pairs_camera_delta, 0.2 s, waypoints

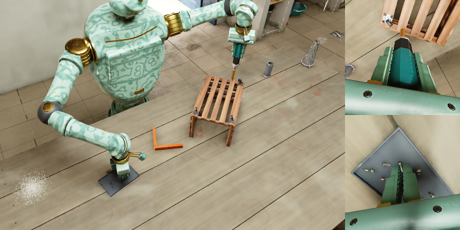R -202 255 1175, 0 70 71, 25 69 -68, 5. L 304 -282 1292, -1 69 72, -97 -17 15, 29. Base. Camera 1038, 1 -70 -72

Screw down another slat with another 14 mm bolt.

R: position x=-1 y=+0 z=+1 grip=-5 | L: position x=-1 y=+2 z=+2 rotation rx=+0.1 ry=-0.1 rz=+0.1 grip=-29 | base forward=+0 left=+0 turn_left=+0.0
